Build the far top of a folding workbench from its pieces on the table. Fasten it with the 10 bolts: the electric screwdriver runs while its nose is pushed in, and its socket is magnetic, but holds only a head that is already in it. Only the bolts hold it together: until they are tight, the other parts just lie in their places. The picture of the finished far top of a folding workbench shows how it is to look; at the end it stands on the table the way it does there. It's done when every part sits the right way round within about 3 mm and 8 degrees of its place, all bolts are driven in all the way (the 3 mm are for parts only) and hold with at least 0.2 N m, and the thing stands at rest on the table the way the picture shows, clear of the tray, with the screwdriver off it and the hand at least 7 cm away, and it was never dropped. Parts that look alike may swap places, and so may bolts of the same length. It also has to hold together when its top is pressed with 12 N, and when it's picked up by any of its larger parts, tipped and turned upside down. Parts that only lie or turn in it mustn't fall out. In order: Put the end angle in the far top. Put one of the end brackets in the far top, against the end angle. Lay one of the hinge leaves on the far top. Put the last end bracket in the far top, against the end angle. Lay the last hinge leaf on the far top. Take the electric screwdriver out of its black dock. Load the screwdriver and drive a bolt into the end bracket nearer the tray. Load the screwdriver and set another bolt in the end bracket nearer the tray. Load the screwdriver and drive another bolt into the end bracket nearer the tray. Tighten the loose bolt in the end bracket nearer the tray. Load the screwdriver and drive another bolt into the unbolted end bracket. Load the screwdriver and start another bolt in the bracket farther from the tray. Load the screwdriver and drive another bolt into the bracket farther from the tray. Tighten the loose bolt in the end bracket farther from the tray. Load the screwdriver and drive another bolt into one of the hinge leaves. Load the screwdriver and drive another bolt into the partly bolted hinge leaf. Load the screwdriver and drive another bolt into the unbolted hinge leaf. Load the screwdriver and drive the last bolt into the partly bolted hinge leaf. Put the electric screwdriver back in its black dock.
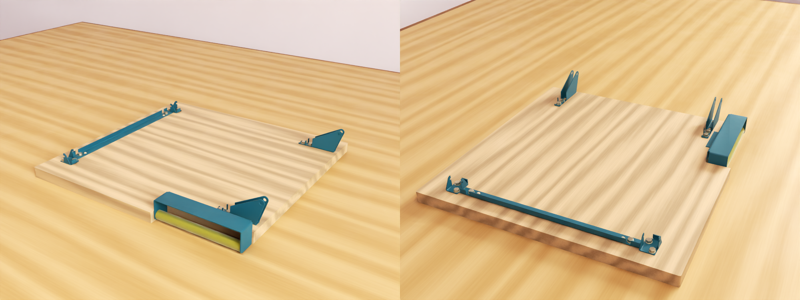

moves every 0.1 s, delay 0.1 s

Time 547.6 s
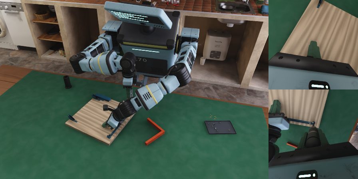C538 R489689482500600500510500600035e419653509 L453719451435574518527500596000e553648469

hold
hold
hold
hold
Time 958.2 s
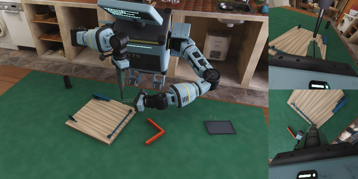C538 R479659474497600499453499588035e422620523 L480696475407524527527499596002e602668488

R502504501
R501503501
R500502500 L500499500500500501500
hold
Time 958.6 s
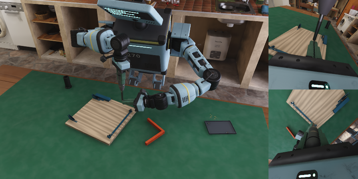C538 R479661474497600499452500588035e422621522 L480696475407524527527499596002e602668488

hold
hold
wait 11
R501501501
R502500501500498500500
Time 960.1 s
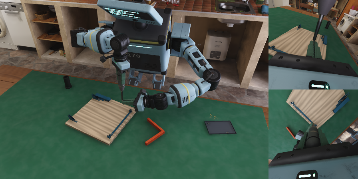C538 R479661474497600499452500588035e422621522 L480696475407524527527499596002e602668488

R502500501500495500500 L500499500
R501500501500495500500
R500499501500501499500
R499499500500507499500
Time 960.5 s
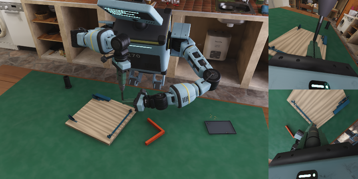C538 R480661475497600498448500586035e422621522 L480696475407523527528499596002e602669488

R500500500500509500500
R500500499500506500500
R500499500500499500500
R500499500500495500500
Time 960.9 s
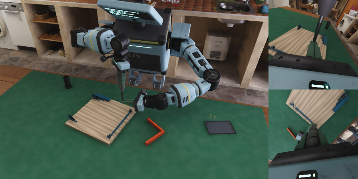C538 R480661474497600499456500590035e422621522 L480696475407523527527499596001e602669488

R500499500500496500500
hold
hold
hold
Re500511497
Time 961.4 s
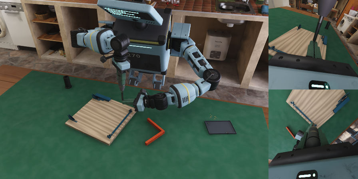C538 R480661474497600499452500588035e422621522 L480696475407523527527499596001e602669488

Le500497498
hold
hold
hold
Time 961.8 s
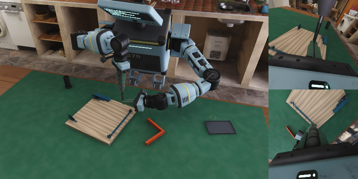C538 R479661474497600499452500588035e422624521 L480696475407523527528499596001e602668488

hold
hold
L500501500500500500514
L500500500500500500508
hold
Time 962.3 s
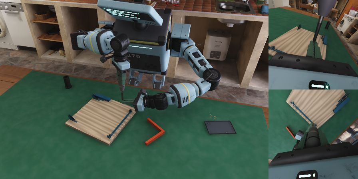C538 R479661474497600499452500588035e422624521 L480696475407523527527499596008e602668488

L500500501
hold
R500496500
R499492500e501491503
